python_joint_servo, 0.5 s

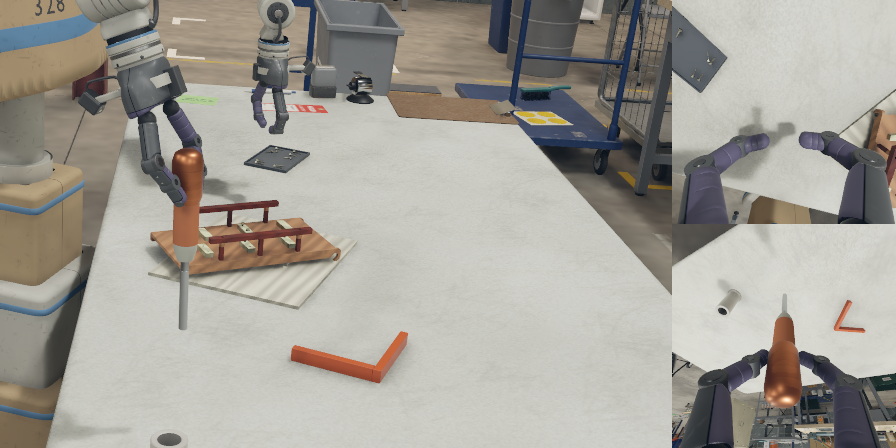R joints 118 49 -119 48 -70 18 5, 544 -555 313, 42 -2 -91, 5 100 0, 29, tips 0 -24 145, 0 22 146. L joints 100 40 -114 107 -71 1 -71, 372 291 130, 0 1 -100, 68 -73 0, 30, tips 0 23 130, 0 -23 131. Torso joints 522. Base. Camera 976 -1660 739, -21 91 -36, 96 26 9
right.servo_j([2.062, 0.859, -2.076, 0.843, -1.215, 0.307, 0.080])
right.gripper.move(0.029)
right.move_thumb(0.000, -0.024, 0.145)
right.move_index(0.000, 0.022, 0.146)
left.servo_j([1.752, 0.695, -1.995, 1.871, -1.234, 0.023, -1.236])
left.gripper.move(0.030)
left.move_thumb(0.000, 0.023, 0.130)
left.move_index(0.000, -0.023, 0.131)
torso.move(0.522)
base.move(0.000, 0.000, 0.000)

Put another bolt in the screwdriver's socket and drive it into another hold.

right.servo_j([2.060, 0.855, -2.079, 0.833, -1.214, 0.313, 0.076])
right.gripper.move(0.014)
right.move_thumb(0.000, 0.000, 0.135)
right.move_index(0.000, -0.011, 0.130)
left.servo_j([1.751, 0.690, -1.995, 1.867, -1.234, 0.025, -1.235])
base.move(-0.039, 0.107, -0.001)
